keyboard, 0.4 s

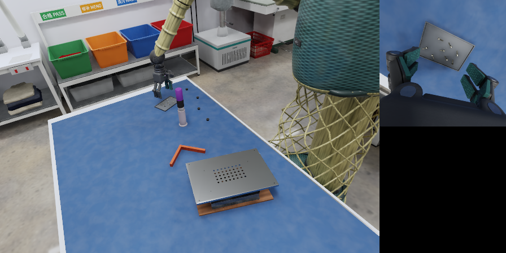R -231 753 1324, 0 100 1, -53 1 -85, 100. Base. Camera 831, -6 61 79, 100 9 0

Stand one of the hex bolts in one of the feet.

> d7 r3 s1 q3
